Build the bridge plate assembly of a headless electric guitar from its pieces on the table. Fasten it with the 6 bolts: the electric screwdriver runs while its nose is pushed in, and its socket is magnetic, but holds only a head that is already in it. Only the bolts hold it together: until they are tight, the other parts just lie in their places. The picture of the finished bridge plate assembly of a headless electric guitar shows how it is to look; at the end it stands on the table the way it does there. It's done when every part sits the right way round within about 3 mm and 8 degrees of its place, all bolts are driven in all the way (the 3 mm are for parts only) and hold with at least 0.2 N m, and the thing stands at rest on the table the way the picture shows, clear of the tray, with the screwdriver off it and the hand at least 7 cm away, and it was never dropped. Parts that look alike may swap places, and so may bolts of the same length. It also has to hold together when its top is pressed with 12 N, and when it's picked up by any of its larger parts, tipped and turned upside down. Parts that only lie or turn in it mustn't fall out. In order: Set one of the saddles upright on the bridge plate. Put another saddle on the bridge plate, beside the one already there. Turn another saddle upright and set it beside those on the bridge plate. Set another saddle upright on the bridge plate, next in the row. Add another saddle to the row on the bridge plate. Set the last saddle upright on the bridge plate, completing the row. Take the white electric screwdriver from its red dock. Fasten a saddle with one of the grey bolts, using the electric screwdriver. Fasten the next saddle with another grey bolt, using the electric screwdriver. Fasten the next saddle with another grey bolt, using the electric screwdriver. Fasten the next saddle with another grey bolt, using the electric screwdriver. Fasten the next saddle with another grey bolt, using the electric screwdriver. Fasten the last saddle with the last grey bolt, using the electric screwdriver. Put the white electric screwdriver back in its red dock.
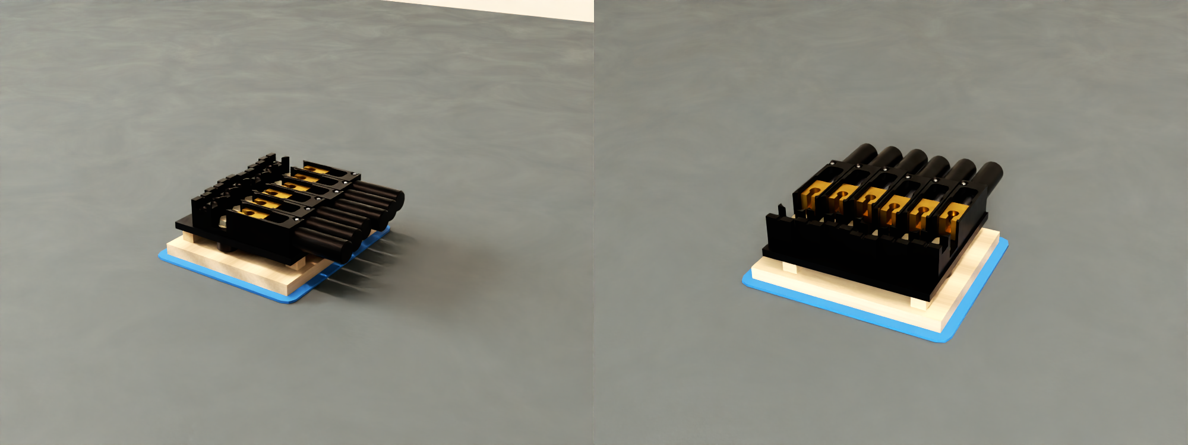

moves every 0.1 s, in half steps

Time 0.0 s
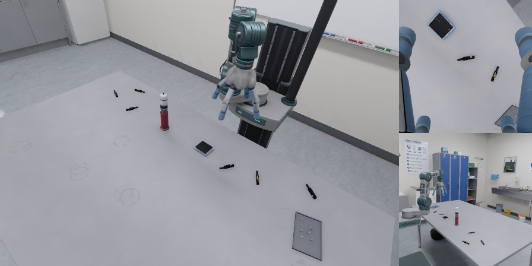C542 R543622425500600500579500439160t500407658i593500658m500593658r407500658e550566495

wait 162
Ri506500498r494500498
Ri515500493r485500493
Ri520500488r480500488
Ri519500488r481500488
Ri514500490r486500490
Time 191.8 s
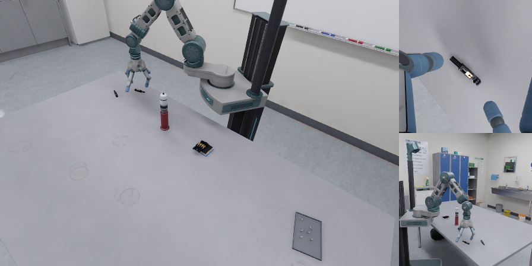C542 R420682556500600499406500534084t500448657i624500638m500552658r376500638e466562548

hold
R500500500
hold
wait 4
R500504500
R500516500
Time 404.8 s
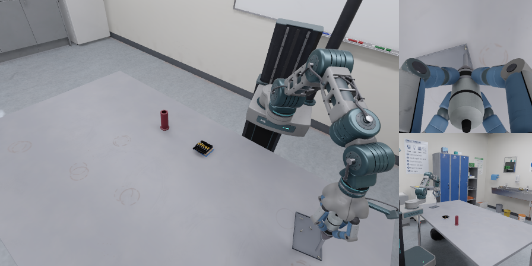C542 R607653326513598486402511483028t500476655i524500655m500523654r476500655e598567401

R465512538472466480500i465503476r536503475
R463514537470468483500i465503476m500468479r536503475
R465516535470468486500i465503476r536503474
R465518535468468487500i465503476r536503474
R466522534468468487500i465503476r536503474
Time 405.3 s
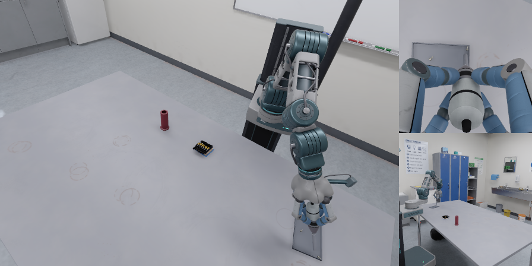C542 R599658335533588467414514452028t500476655i524500655m500523654r476500655e583560414

R466526534466468487500i465503476r536503474
R467528532463470490500i465503476r536503474
R469530531461472492500i465503476r536503474
R472532531461472492500i465503476r536503474
R472534531463474493500i465503476r536503474
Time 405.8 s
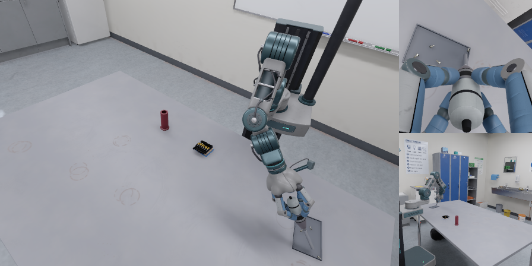C542 R591666343551570450431500428028t500476655i524500655m500523654r476500655e565564416

R471536528460478496500i465503476r536503474
R475536524457478496500i465503476r536503474
R478538521460480496500i465503476r536503474
R480536519463484496500i465503476r536503474
R485526516472488498500i465503476r536503474
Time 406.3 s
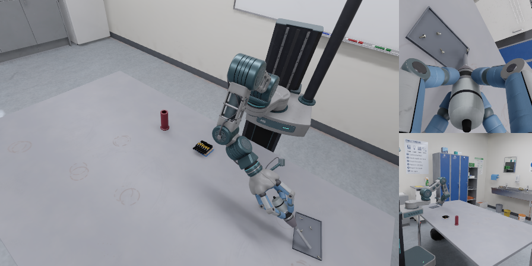C542 R585675348562549439443474422028t500476655i524500655m500523654r476500655e544581412

R491516510482492499500i465503476r536503474
Ri465503476r536503474
R500502503i465503476r536503474
R501500501499500499500i465503476r536503474
Ri465503476r536503474
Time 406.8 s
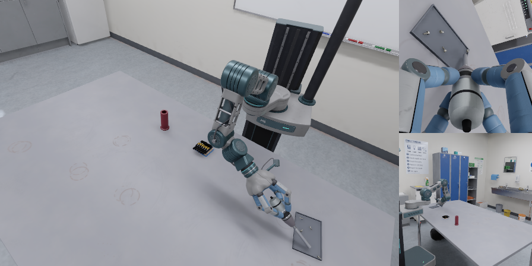C542 R585676349564545438445470422028t500476655i524500655m500523654r476500655e539587411

Ri465503476r536503474
Ri465503476r536503474
Ri465503476r536503474
Ri465503476r536503474
R499498501i465503476r536503474
Ri465503476r536503474
Ri465503476r536503474
R500498500i465503476r536503474
Ri465503476r536503474
Ri465503476r536503474
Ri465503476r536503474
Ri465503476r536503474
Ri465503476r536503474
Ri465503476r536503474
Ri465503476r536503474
Ri465503476r536503474
Ri465503476r536503474
Ri465503476r536503474
Ri465503476r536503474
Ri465503476r536503474
Ri465503476r536503474
Ri465503476r536503474
Ri465503476r536503474
Ri465503476r536503474
Ri465503476r536503474
R501500499i465503476r536503474
